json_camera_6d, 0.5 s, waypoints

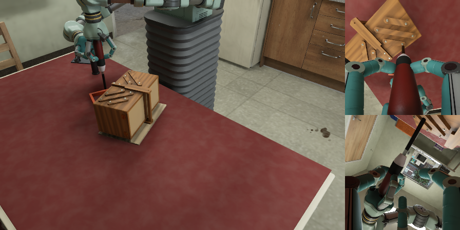R -316 -254 1163, 62 55 -56, 79 -38 49, 70, tips 0 -43 146, 37 21 147, -37 22 146. L -284 -222 1107, 2 80 59, -50 52 -69, 25, tips 0 22 132, 18 -10 132, -17 -9 132. Base. Camera 835, -1 -79 -61
{"right": {"position": [-0.316, -0.254, 1.163], "rotation": [-0.060, 0.741, 0.669, 0.786, -0.378, 0.489], "gripper": 0.070, "thumb": [0.000, -0.043, 0.146], "index": [0.037, 0.021, 0.147], "middle": [-0.037, 0.022, 0.146]}, "left": {"position": [-0.284, -0.222, 1.107], "rotation": [0.865, 0.287, -0.411, -0.501, 0.521, -0.691], "gripper": 0.025, "thumb": [0.000, 0.022, 0.132], "index": [0.018, -0.010, 0.132], "middle": [-0.017, -0.009, 0.132]}, "base": [0.000, 0.000, 0.000]}

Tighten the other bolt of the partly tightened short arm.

{"right": {"position": [-0.316, -0.254, 1.163], "rotation": [-0.059, 0.741, 0.668, 0.786, -0.378, 0.489], "gripper": 0.070, "thumb": [0.000, -0.043, 0.147], "index": [0.037, 0.021, 0.147], "middle": [-0.037, 0.021, 0.146]}, "left": {"position": [-0.281, -0.211, 1.111], "rotation": [0.994, -0.084, 0.065, 0.102, 0.598, -0.795], "gripper": 0.010, "thumb": [0.000, 0.007, 0.121], "index": [-0.002, 0.004, 0.114], "middle": [-0.001, -0.001, 0.120]}, "base": [0.000, 0.000, 0.000]}
